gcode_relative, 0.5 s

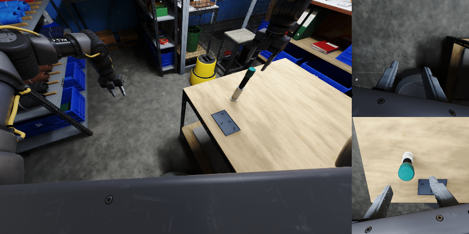R 602 -396 256, -1 0 -100, -83 -55 0, 70. L 634 314 63, -1 0 -100, 10 -99 0, 46. Base. Camera 121 -3 576, 54 -3 -84, -5 -100 0

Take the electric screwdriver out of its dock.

T1 G91 G1 X10.8 Y-5.0 Z-7.3 A0.3 B0.0 C-0.4 S70.3
T2 G91 G1 X0.1 Y-0.4 Z0.1
